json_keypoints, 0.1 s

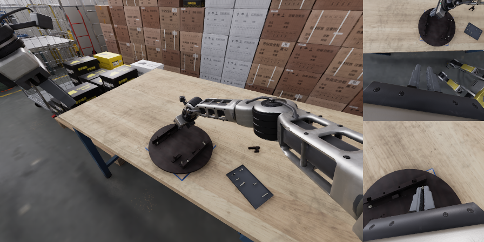R 668 -143 50, 46 16 -87, 41 -91 5, 6. L 477 185 370, 18 -29 -94, -85 -52 0, 16. Base. Head -13 40. Camera 123 -19 552, 75 -17 -64, -22 -97 0
{"right": {"points": [612.8, -162.5, 154.6, 662.6, -131.0, 49.3, 673.4, -154.7, 50.5]}, "left": {"points": [455.1, 219.6, 482.8, 461.3, 175.3, 370.0, 492.1, 194.2, 370.0]}, "base": [0.0, 0.0, 0.000], "head": [-0.225, 0.698]}

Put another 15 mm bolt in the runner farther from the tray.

{"right": {"points": [616.4, -161.2, 151.7, 667.5, -132.4, 46.5, 675.8, -150.8, 47.4]}, "left": {"points": [455.2, 219.4, 482.5, 461.4, 175.1, 369.7, 492.2, 193.9, 369.8]}}
